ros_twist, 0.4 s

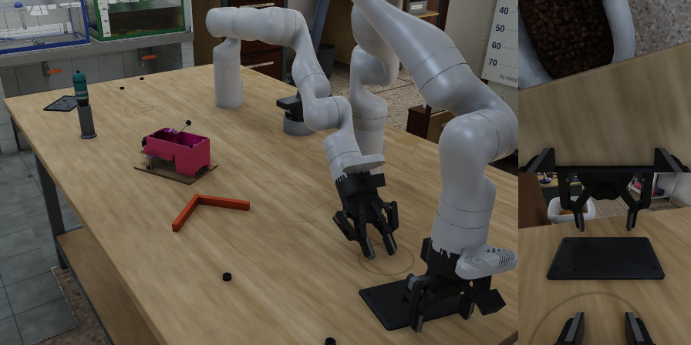R 279 596 29, 22 78 -58, 96 -27 0, 39. L 334 785 23, 0 0 -100, 96 -27 0, 85. Camera 906 1118 586, -50 -74 -46, -83 56 0

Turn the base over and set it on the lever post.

right_twist: {linear: {x: 0.000, y: -0.001, z: -0.018}, angular: {x: 0.00, y: 0.00, z: 0.00}}
right_gripper: {position: 0.039}
left_twist: {linear: {x: 0.000, y: 0.000, z: 0.000}, angular: {x: 0.00, y: 0.00, z: 0.00}}
left_gripper: {position: 0.085}
